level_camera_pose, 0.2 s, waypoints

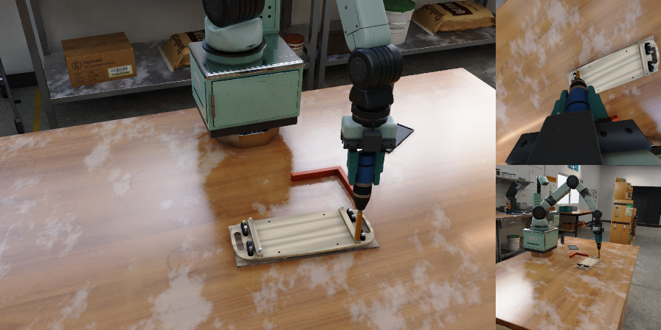R 228 605 784, 2 99 -13, -100 3 3, 36. Camera 1541, 0 59 81, 100 0 0
R557651446502599487400503503036

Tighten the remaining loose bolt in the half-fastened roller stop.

R557651451505596474400506503027
